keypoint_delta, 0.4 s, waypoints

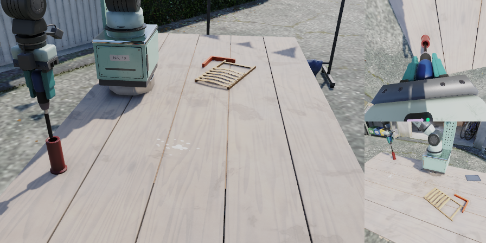R -361 389 860, 0 100 0, 97 0 -23, 35. Camera 634, 0 48 88, 100 0 0

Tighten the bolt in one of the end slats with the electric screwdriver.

R518484514540500498474499518
